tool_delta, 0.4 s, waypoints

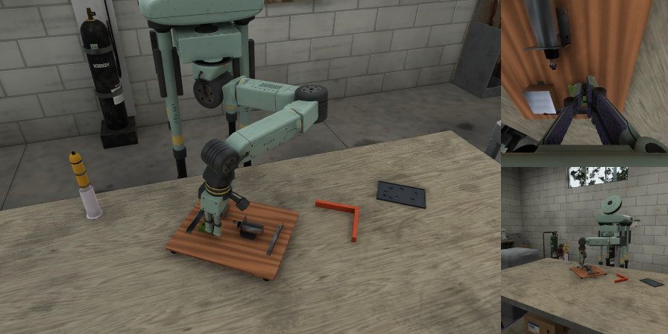R -108 721 730, -13 99 8, -40 2 -92, 6. Base. Camera 779, -1 58 81, 100 1 0

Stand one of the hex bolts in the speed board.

R502502505500500500494
